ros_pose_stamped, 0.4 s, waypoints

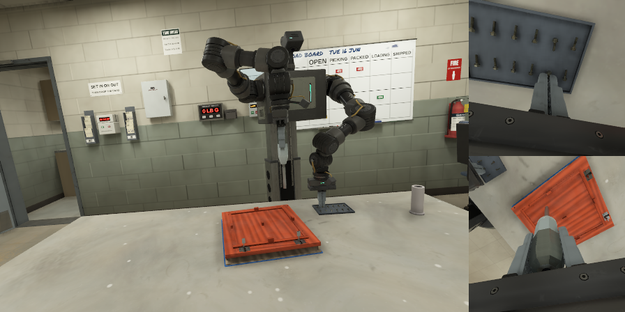R 516 -266 327, 0 0 -100, 89 -46 0, 34. L 401 -42 15, 0 0 -100, -30 -95 0, 1. Base. Camera 1255 -586 428, -97 18 -16, 20 98 -9
right_pose: {position: {x: 0.5164, y: -0.2662, z: 0.3271}, orientation: {x: -0.854, y: -0.521, z: -0.001, w: 0.002}}
right_gripper: {position: 0.0341}
left_pose: {position: {x: 0.4007, y: -0.0420, z: 0.0150}, orientation: {x: 0.989, y: -0.150, z: 0.000, w: 0.000}}
left_gripper: {position: 0.0015}
base: {forward: 0.0000, left: 0.0000, turn_left: 0.000}

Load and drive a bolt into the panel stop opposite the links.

right_pose: {position: {x: 0.5164, y: -0.2660, z: 0.3284}, orientation: {x: -0.854, y: -0.521, z: -0.001, w: 0.002}}
right_gripper: {position: 0.0241}
left_pose: {position: {x: 0.4002, y: -0.0413, z: 0.0129}, orientation: {x: 0.989, y: -0.151, z: 0.001, w: 0.000}}
left_gripper: {position: 0.0033}
